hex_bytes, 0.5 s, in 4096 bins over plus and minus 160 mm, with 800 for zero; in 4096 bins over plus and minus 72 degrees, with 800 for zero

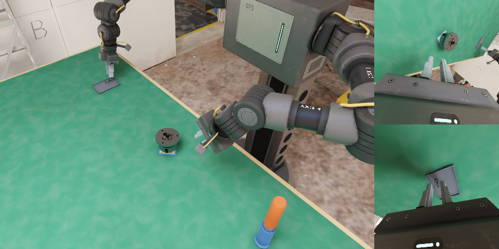R -369 780 1130, -15 98 -9, 52 0 -85, 20. L 43 649 587, -35 82 45, -51 -57 65, 18. Base. Camera 827, 0 71 71, 100 0 0

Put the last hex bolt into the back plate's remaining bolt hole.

8377FC938800800800E08800800800800800800D55800800800
